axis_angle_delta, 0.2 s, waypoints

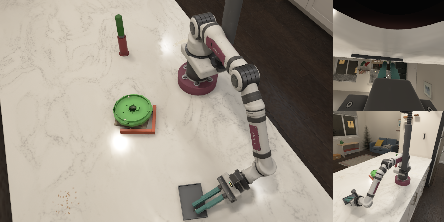R 254 508 24, 92 3 -39, -3 100 0, 12. Camera 464 763 943, -23 -56 -80, -92 39 -1

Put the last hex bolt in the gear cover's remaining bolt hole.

position: 0.0 0.0 -0.4; rotation: -0.06 0.67 -0.74 0.1
